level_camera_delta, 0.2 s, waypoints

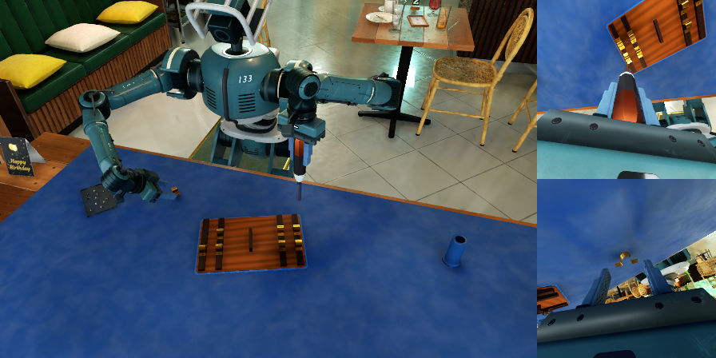R -359 859 976, 49 70 52, -59 -17 79, 55. L 63 616 814, 0 100 0, -78 0 62, 30. Base. Camera 1663, -2 64 76, 100 3 0

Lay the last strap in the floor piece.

R508511508 L500499500500500500470
